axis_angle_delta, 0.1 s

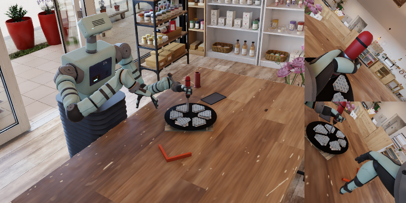R 542 -100 217, 1 0 -100, 82 57 1, 81, tips 13 -11 103, 18 87 105, 3 89 105. L 624 180 182, 64 -76 1, -76 -64 9, 0, tips 29 -53 87, 17 -30 58, 5 -30 57. Base. Camera 1442 -1170 1007, -55 68 -48, 80 60 -7

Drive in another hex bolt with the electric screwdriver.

right position: 0.0 0.0 0.0; thumb: 0.0 0.0 0.0; index: 0.0 0.1 -0.1; middle: 0.0 0.0 0.0
left position: 0.0 -0.1 -0.3; rotation: 0.74 0.68 -0.05 0.3; thumb: -0.1 -0.3 -0.2; index: 0.1 -0.8 -1.1; middle: 0.0 -0.8 -0.8
base: 0.0 0.0 0.0
